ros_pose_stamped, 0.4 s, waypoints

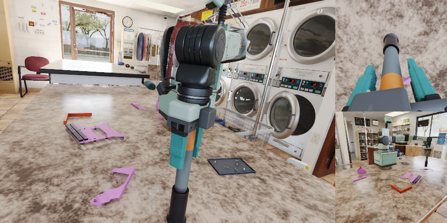R 303 539 172, 0 0 -100, 87 50 0, 54. Camera 500 835 371, -42 -86 -28, -91 41 10
pose: {position: {x: 0.3027, y: 0.5390, z: 0.1723}, orientation: {x: -0.501, y: -0.866, z: 0.000, w: 0.002}}
gripper: {position: 0.0540}

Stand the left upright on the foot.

pose: {position: {x: 0.3035, y: 0.5409, z: 0.1843}, orientation: {x: -0.501, y: -0.866, z: 0.003, w: 0.000}}
